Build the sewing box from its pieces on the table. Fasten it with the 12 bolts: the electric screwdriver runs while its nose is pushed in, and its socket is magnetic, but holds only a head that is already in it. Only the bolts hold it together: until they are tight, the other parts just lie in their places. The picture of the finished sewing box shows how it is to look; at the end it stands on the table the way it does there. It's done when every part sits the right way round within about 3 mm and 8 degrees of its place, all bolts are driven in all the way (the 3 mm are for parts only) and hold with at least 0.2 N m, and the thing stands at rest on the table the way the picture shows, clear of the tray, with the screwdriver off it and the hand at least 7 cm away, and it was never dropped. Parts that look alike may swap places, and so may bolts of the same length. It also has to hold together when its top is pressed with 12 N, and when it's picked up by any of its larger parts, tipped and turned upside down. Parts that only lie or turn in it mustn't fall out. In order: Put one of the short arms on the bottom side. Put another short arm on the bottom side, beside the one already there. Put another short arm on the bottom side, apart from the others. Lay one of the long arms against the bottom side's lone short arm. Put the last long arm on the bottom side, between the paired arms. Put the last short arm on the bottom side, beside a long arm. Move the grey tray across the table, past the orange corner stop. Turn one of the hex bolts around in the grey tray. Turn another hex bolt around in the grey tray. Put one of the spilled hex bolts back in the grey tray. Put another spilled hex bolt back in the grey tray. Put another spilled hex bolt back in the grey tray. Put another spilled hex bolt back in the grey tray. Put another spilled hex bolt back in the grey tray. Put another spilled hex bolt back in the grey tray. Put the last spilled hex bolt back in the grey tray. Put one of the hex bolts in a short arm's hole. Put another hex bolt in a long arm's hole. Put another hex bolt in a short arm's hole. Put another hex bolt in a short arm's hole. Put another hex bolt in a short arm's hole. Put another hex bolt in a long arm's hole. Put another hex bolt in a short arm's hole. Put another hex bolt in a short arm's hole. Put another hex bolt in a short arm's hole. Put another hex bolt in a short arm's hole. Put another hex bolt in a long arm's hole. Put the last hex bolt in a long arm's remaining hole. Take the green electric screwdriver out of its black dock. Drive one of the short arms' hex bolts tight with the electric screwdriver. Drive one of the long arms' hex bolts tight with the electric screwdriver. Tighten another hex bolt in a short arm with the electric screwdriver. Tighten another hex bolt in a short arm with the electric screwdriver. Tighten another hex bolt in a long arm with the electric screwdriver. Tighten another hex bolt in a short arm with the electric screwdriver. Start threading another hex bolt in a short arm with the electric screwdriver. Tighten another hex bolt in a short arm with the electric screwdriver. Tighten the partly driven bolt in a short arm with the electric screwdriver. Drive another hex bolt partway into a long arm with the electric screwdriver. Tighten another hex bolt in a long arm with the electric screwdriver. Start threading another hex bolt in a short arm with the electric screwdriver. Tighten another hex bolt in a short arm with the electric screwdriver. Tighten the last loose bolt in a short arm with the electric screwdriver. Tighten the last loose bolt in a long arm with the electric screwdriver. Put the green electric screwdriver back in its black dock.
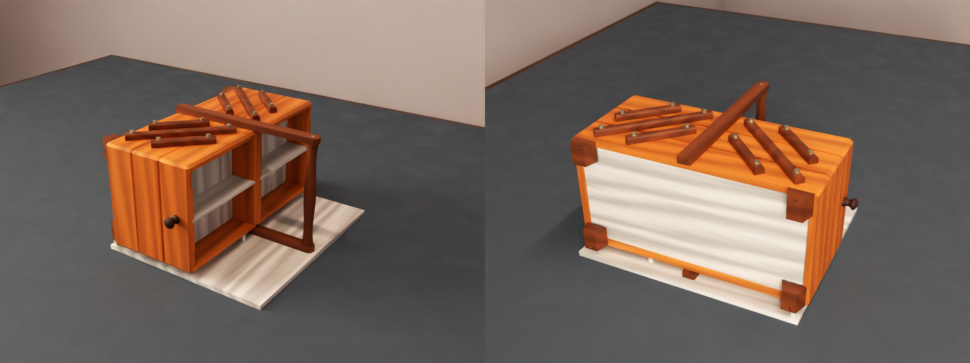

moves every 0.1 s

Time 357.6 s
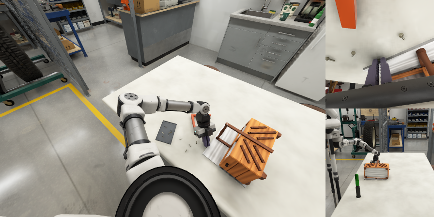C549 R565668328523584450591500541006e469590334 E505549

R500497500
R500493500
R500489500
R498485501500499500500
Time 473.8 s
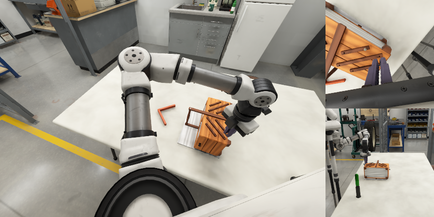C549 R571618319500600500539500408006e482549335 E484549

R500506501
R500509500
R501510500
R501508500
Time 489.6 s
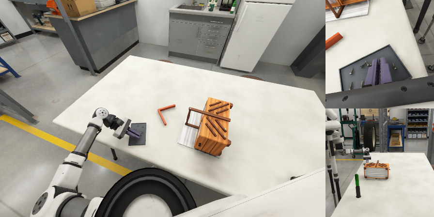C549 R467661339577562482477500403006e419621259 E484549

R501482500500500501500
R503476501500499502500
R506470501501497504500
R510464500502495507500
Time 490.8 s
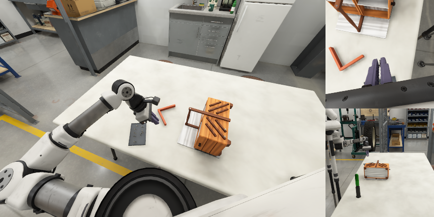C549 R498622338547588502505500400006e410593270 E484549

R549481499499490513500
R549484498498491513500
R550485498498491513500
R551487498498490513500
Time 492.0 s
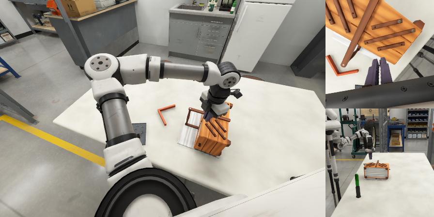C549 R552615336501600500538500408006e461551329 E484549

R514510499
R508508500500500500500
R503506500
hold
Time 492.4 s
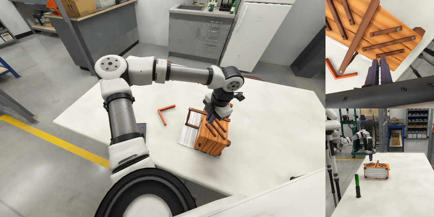C549 R556619336500600499539500408006e466553332 E484549

hold
hold
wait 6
R500502501
R500506501
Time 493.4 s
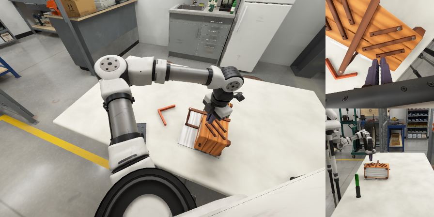C549 R556619336500600500539500408006e466553332 E484549

R501509501
R501509500
R501508500
R501506501
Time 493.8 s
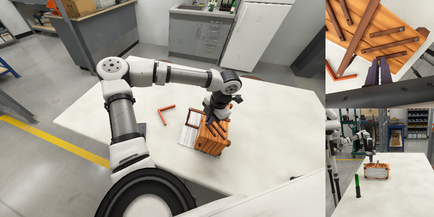C549 R556622336500600500539500408006e466555332 E484549

R501504501
R500503500
R500502500499500503500
R500502500496500509500
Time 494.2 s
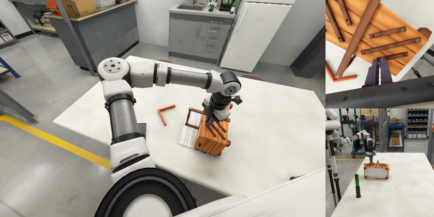C549 R556624337499600499539500408006e467555333 E484549

R500501500494500514500
R500501500493500517500
R500501500493500517500
R501501500493500516500
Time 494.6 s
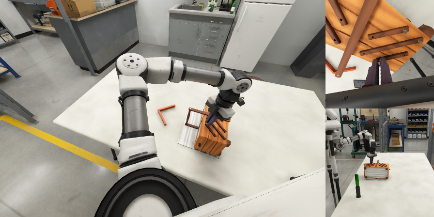C549 R556624337480598491539499408006e481553336 E484549

R501501500494500516500
R502501501494500516500
R502501501495500514500
hold
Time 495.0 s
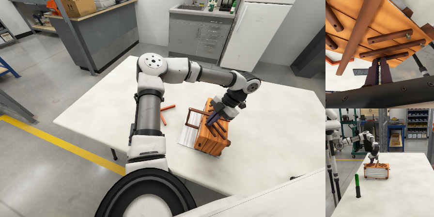C549 R557624337457588481539500408006e494555338 E484549

R500500500499500502500
hold
R500500500
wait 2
R500502500
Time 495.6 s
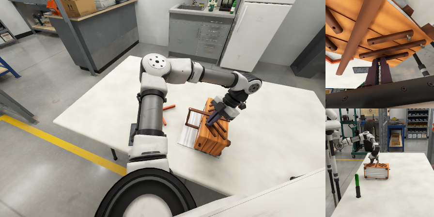C549 R557624337455587481539500408006e495555338 E484549

R500503501
R500504501
R500504500
R500503501
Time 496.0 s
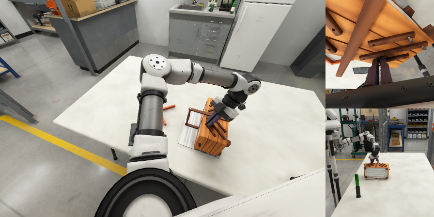C549 R557626337455587480539500408006e495556338 E484549

hold
R499502502
R499502501
R499502500
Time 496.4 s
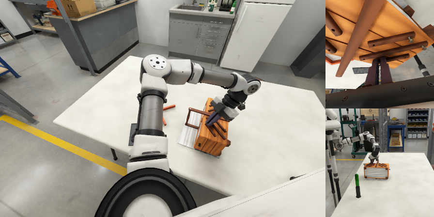C549 R557626337455587480539499408006e495556338 E484549

R499502499
R500502499
R501502499
R501502500
hold
R501502501
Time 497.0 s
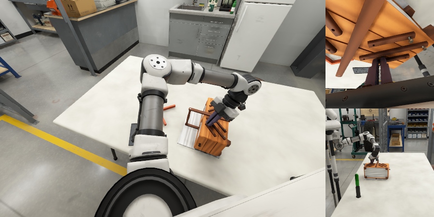C549 R557626337455587481539500408006e496556338 E484549

R500502501
R499502500
hold
R500502500
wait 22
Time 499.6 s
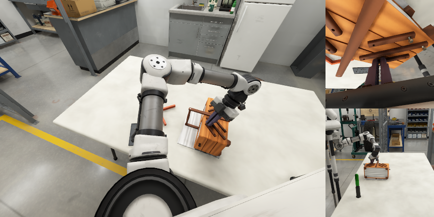C549 R557626337455587481539500408006e496556338 E484549

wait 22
R500501500500500500505
hold
hold
hold
hold
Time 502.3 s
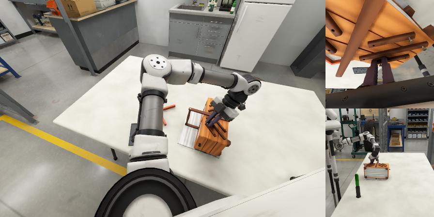C549 R557626337455587481539500408011e496556338 E484549

R500501500
hold
R500498500
R500495500
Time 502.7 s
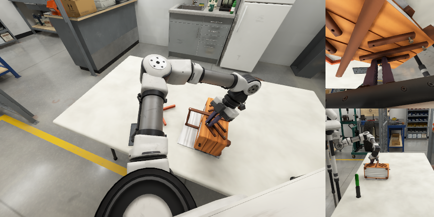C549 R557626337455587481539500408011e496556338 E484549

R500491500500500500503
R499487500
R494486500500500499500
R487486500501501498500
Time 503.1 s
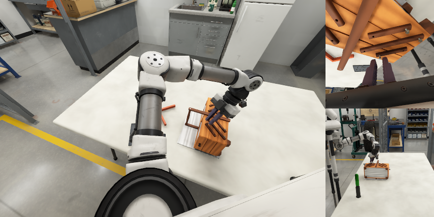C549 R555621337456588481539500408014e494553338 E484549

R478488499502502496495
R469490498503502493500
R461492498504503489500
R456495498505505486504
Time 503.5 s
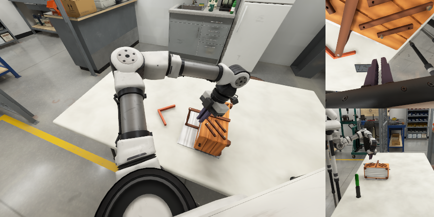C549 R542617336466593487535500406008e477548334 E484549

R453497498505506484500
R451499499505506483500
R450501500505506482500
R450503500505506482500e422527447
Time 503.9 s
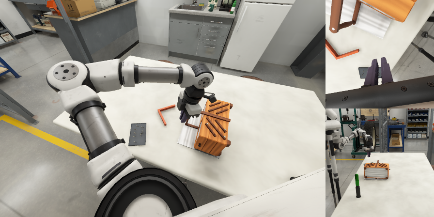C549 R521616336490599497526500404008e444550319 E484549

R451505498504506482500
R451508497504506482500
R451510497504505482500
R452511498503505482500
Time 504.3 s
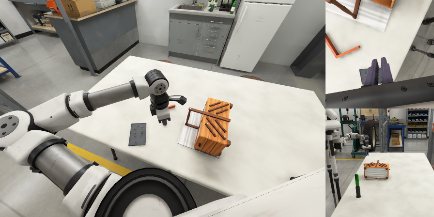C549 R501620335516599503518500402008e417567291 E484549

R452512499502506482500
R451514500502506482500
R452515499502506482500
R454516498502506483500
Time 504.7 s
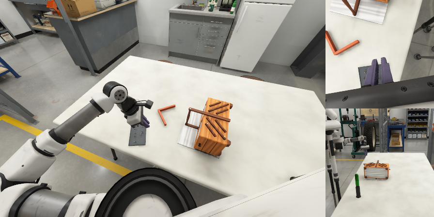C549 R482625334542591504510499400008e408587261 E484549

R455519498502506483500
R456522498501506482500
R459527497500506482500
R462530497500506483500
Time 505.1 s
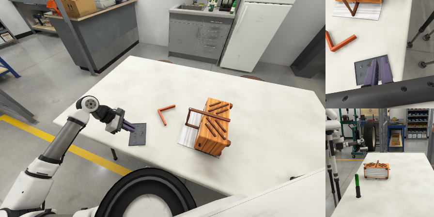C549 R466633333561579501502500400008e411603246 E484549

R467531497500506484500
R472531499500505486500
R479531500499504490500
R485530500499503493500
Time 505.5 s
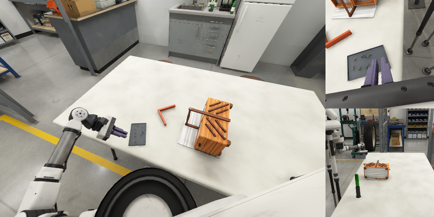C549 R454646333576565496495500400008e415614245 E484549

R491525500500502496500
R495520500
R499514500500500500500
R500510501
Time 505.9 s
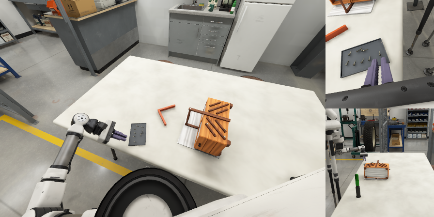C549 R452655333579561495494500400008e417618246 E484549

R500505501
R500502500
hold
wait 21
R501501500
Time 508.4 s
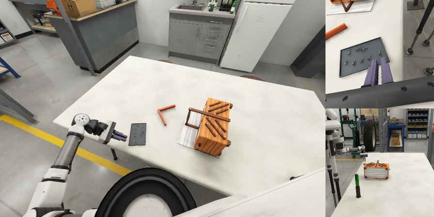C549 R452656333579562495494500400008e417618246 E484549

R503502500
R507504500500499500500
R512506499500498500500
R517507498500497500500
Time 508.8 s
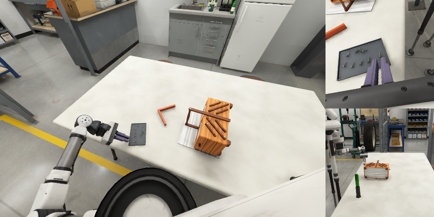C549 R455658332579561496496500400008e418620245 E484549

R518507499500497500500
R516507499500497500500
R513506499
R508505499
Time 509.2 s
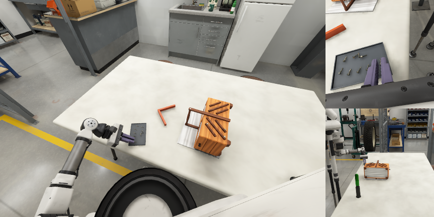C549 R461661332579562499499500400008e420623242 E484549

R504506500
R502506500
R502505500
hold
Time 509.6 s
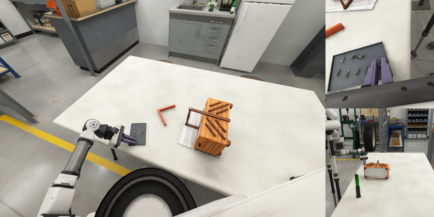C549 R462663332579562499499500400008e420624242 E484549

R501501500
R500500500500500500497
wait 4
R500501500500500500497
hold
hold
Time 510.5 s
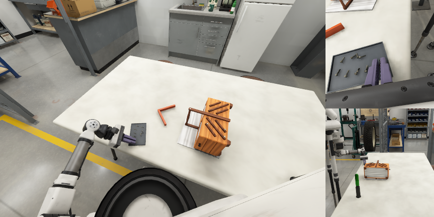C549 R462663332579561499499500400006e420624242 E484549

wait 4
R500499500
R500496500
R500491500
R500486500e499498499
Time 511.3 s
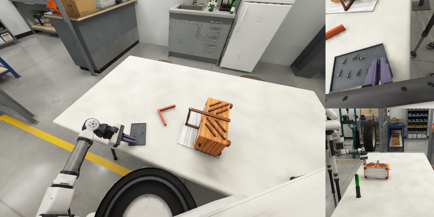C549 R462661332579561499499500400006e420623242 E484549

R501481500500499501500
R503475500500499502500
R508469500500498504500
R515464499500497507500
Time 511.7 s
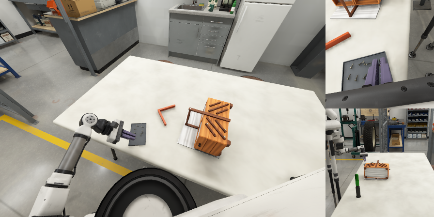C549 R465650332576565501501500400006e418620242 E484549

R521461498500496509500
R527460497500495511500
R533463497499494512500
R538466497499494512500
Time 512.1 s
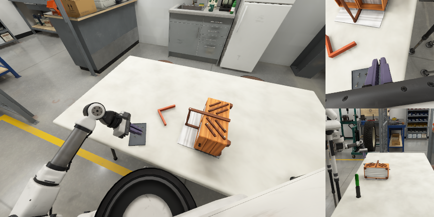C549 R477634331564577505509500400006e413609243 E484549

R541470497499495512500
R544474496499495512500
R545477496498494511500
R547478495498494511500
